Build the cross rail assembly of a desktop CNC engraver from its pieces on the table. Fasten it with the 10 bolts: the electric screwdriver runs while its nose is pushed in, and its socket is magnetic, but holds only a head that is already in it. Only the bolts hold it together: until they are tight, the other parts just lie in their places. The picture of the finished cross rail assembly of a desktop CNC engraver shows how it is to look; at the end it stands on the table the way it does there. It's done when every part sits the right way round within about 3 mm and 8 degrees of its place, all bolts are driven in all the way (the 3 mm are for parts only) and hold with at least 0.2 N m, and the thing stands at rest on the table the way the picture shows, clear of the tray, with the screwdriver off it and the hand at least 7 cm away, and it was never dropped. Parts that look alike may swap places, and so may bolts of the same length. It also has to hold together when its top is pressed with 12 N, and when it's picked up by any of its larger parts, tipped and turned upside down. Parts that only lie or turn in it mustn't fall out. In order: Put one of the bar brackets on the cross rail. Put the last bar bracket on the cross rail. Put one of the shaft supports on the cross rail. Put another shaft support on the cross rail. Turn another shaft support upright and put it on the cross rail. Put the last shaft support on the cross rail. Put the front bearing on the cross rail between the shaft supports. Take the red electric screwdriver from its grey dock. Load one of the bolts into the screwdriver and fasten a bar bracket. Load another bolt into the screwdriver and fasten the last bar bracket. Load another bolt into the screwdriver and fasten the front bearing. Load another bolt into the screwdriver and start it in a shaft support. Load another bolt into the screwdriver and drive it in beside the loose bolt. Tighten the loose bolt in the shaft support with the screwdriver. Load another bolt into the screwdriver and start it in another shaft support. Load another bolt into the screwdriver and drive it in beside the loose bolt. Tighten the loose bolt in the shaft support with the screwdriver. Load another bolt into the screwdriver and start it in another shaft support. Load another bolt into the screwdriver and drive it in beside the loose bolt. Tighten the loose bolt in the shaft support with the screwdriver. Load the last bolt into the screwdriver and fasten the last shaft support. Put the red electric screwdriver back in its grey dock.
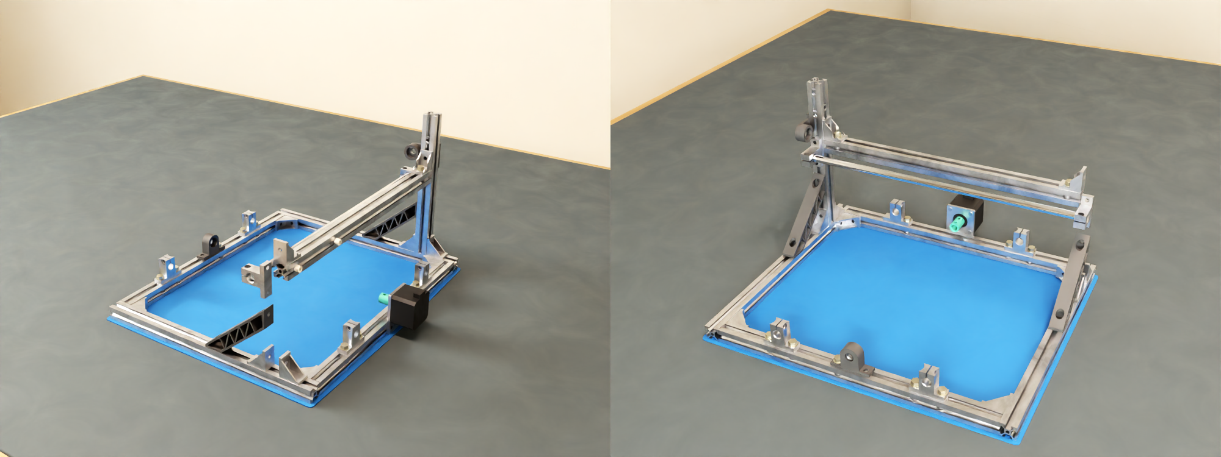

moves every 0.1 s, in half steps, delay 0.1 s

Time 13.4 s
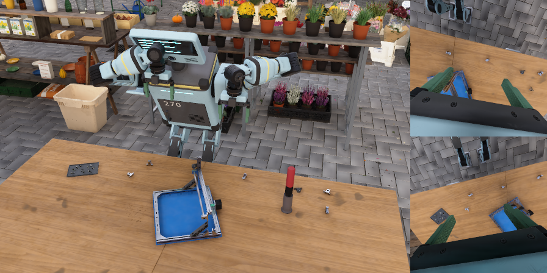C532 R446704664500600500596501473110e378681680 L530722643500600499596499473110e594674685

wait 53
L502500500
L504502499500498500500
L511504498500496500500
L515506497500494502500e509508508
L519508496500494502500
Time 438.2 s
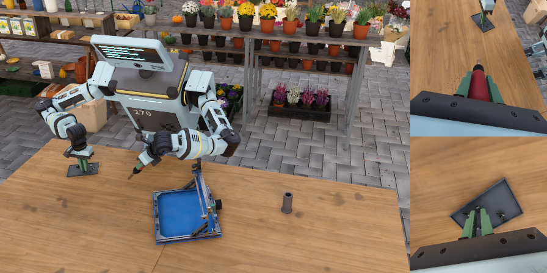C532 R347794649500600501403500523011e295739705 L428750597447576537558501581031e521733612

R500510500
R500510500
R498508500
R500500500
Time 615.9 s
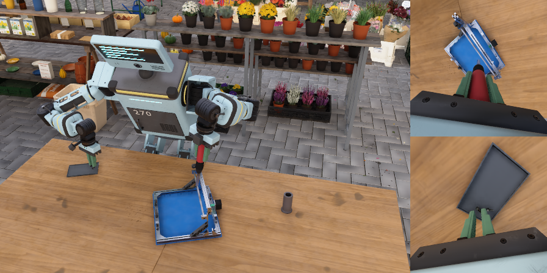C532 R357791655499600501419498559014e297744702 L498722567490599505568511427031e543697624

L556546474486552489500
L529570487488546489500
L506588499492540490500
L493586507494534491500
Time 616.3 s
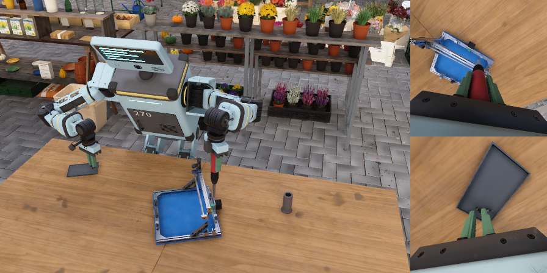C532 R356791655499600501419499559014e297744702 L508734562500600497537498407031e548703626

L491572506495522495500e513520509
L495554503498510498500
L498528502
L500510500
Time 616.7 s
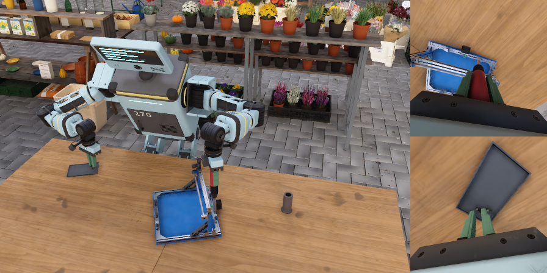C532 R357791655499600501419499559014e297744702 L507749563503600495523494403031e550707628

R500500500 L500500500
hold
hold
hold
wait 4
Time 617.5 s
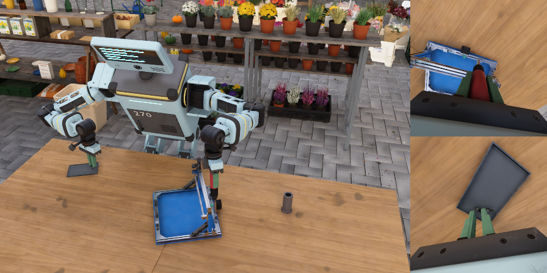C532 R357791655499600501419499559014e297744702 L507750563503600495524494403031e550707628

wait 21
L500500500
L500504500
L500508500
L500510500
L500510500
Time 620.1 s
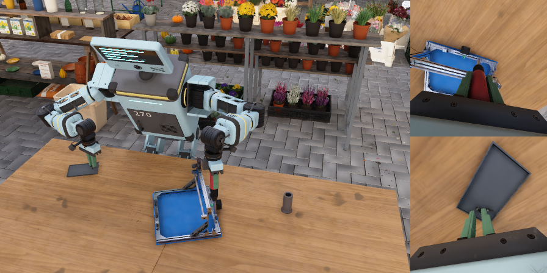C532 R357791655499600501419499559014e297744702 L507752563503600495524494403031e550707628

L500510502
L500510502
L500498500
hold
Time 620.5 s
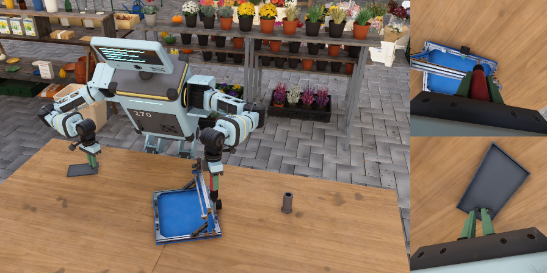C532 R357791655499600501419499559014e297744702 L506752563503600494524494403031e550708628

hold
hold
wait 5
L500498502
L500502502
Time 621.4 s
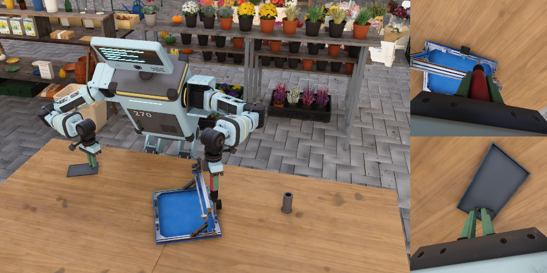C532 R357791655499600501419499559014e297744702 L507752563503600495524494403031e550708628

L500506502
L500508500
L500508500
L500508500
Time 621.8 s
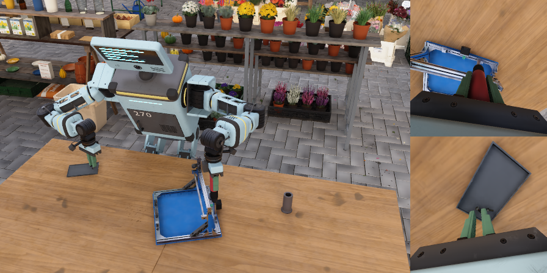C532 R357791655499600501419499559014e297744702 L507754563503600495524494403031e550709628

L500506502
L500498500
hold
hold
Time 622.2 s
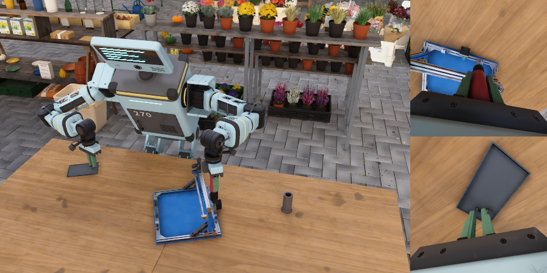C532 R357791655499600501419499559014e297744702 L507754563503600495524494403031e550709628

hold
hold
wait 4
L498498500
L496498501
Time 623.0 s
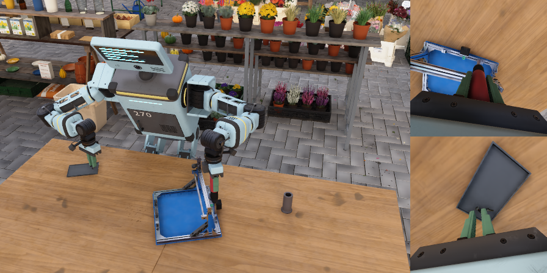C532 R357791655499600501419499559014e297744702 L507754563503600495524494403031e550709628

L496500501
L498500498
L501502496
L502502498
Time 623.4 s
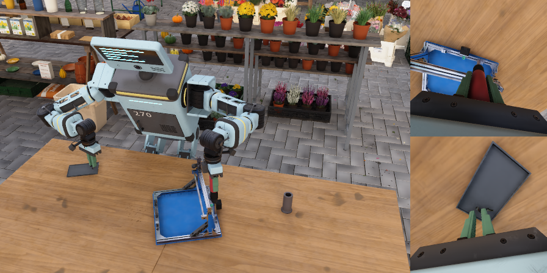C532 R357791655499600501419499559014e297744702 L506754563503600496524495403031e550709627

L504502501
L504500503
L501500504
L497500504
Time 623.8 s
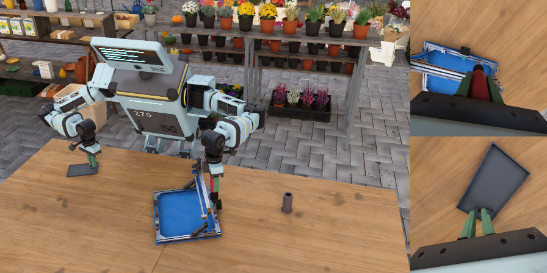C532 R357791655499600501419499559014e297744702 L507754563502600494524494403031e551709628

L495500503
L496500501
L496500499
L498500498
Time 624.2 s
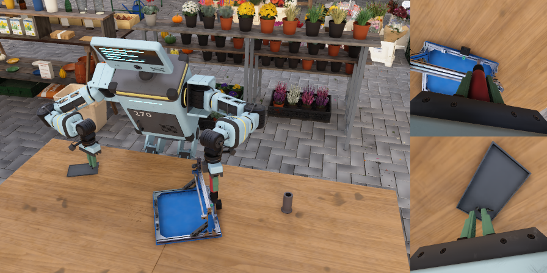C532 R357791655499600501419499559014e297744702 L506754563503600494524494403031e550709628

L500500498
hold
hold
hold
hold
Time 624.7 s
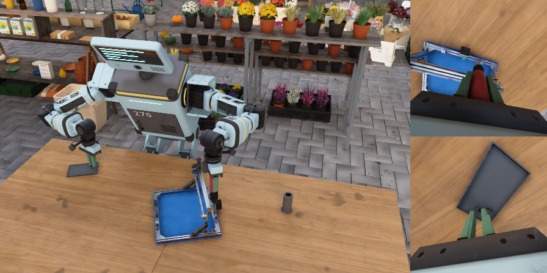C532 R357791655499600501419499559014e297744702 L506754563503600495524494403031e550709628

Le495566493
hold
hold
L502498500
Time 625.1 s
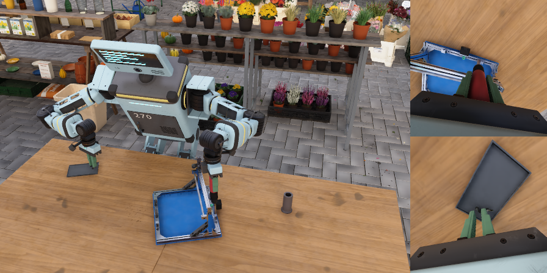C532 R356791655499600500419499559014e296746701 L506755563503600495524494403031e549717626

L500504500
L500508500
L500514498
L500514498
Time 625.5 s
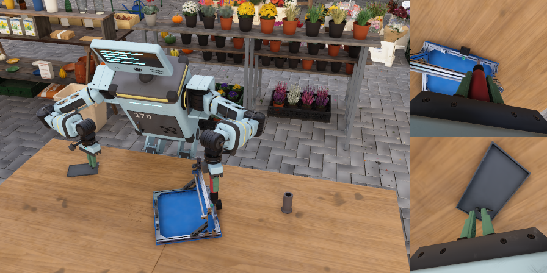C532 R356791655499600501419499559014e296746701 L507755563503600495524494403031e549717627

L500512500
L500512500
hold
hold
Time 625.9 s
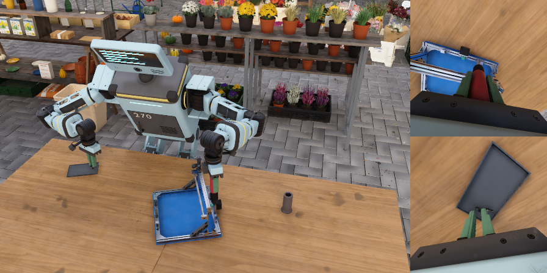C532 R356791655499600501419499559014e296746701 L507756563503600494524494403031e550717627

hold
L500508500
L498500500
L498496500
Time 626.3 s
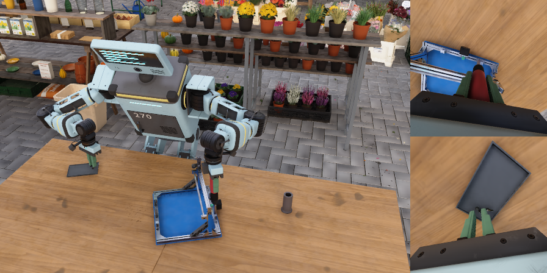C532 R357791655499600501419499559014e296746701 L506755563503600495524494403031e549717627

hold
hold
L500502500
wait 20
R502504500
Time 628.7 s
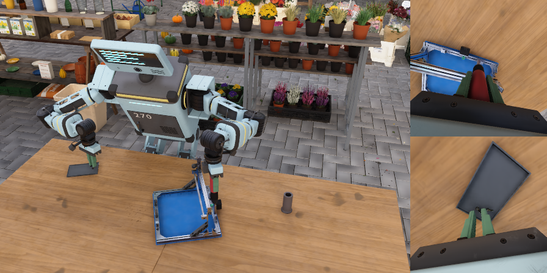C532 R357791655499600501419499559014e296746701 L507755563503600495524494403031e549717626

R502508500500502498500
R502508500
R500508502
R500510500
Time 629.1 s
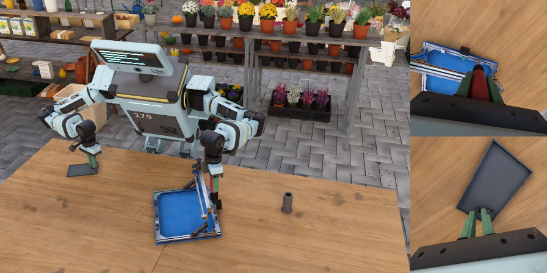C532 R357793655500600501420500559014e296747702 L507755563503600495524494403031e549717626

R500510500
R500508500
R500508500
hold
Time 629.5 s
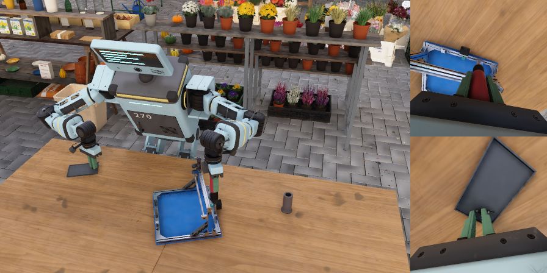C532 R357795655500600501420500559014e297748702 L507755563503600495524494403031e549717626

hold
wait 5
R500500500502500500486
hold
R500500500500500500500
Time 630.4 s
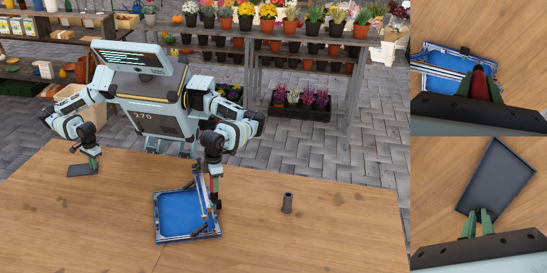C532 R357795655500600501420499559008e297748702 L507755563503600495524494403031e549717626

hold
R498500498
R498500489
R496500481
R494502478
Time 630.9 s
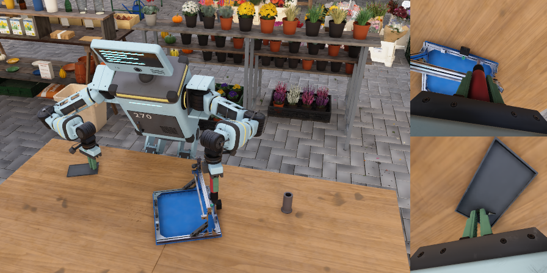C532 R356795653500600501420499559008e297748701 L507755563503600495524494403031e549717626

R493502482
R496502489
R499502496500500500515
R500502498500500500505
